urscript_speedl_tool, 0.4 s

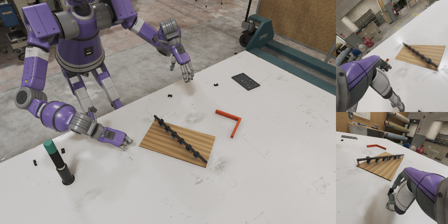R -193 814 651, 17 94 31, 95 -7 -29, 9, tips 18 30 106, 18 64 107, 6 45 63, -10 43 55. L 58 648 941, 0 100 0, -61 0 80, 96, tips 15 12 123, 21 -106 124, 4 -106 125, -13 -107 122. Base. Camera 1596, 0 69 72, 100 -1 0

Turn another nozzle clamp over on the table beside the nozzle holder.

speedl(in_tool([0.054, 0.000, 0.040, 0.05, 0.47, 0.26]), a=5) # right
rq_move(255) # right
set_thumb([0.000, 0.000, 0.000]) # right
set_index([0.000, 0.000, 0.000]) # right
set_middle([0.000, 0.000, 0.000]) # right
set_ring([0.000, 0.000, 0.000]) # right
speedl(in_tool([0.000, 0.000, 0.000, 0.00, 0.00, 0.00]), a=5) # left
rq_move(0) # left
set_thumb([0.000, 0.000, 0.000]) # left
set_index([0.000, 0.000, 0.000]) # left
set_middle([0.000, 0.000, 0.000]) # left
set_ring([0.000, 0.000, 0.000]) # left
set_base([0.000, 0.000, 0.000])
